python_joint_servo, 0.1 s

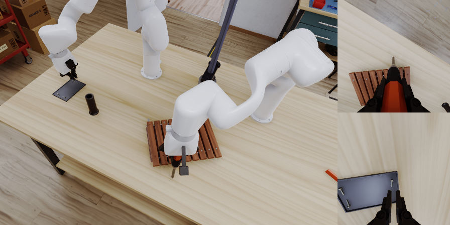R joints -39 14 -8 129 0 45 52, 347 -652 60, -12 7 -99, -98 14 13, 9. L joints 5 30 29 82 -14 71 -116, 600 56 212, -1 -1 -100, 49 -87 1, 30. Camera 958 134 887, -59 -21 -78, -42 90 8
right.servo_j([-0.680, 0.243, -0.147, 2.248, -0.007, 0.790, 0.899])
right.gripper.move(0.009)
left.servo_j([0.083, 0.529, 0.512, 1.437, -0.244, 1.241, -2.018])
left.gripper.move(0.030)

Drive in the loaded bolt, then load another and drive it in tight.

left.servo_j([0.086, 0.524, 0.514, 1.397, -0.240, 1.285, -2.023])
left.gripper.move(0.000)
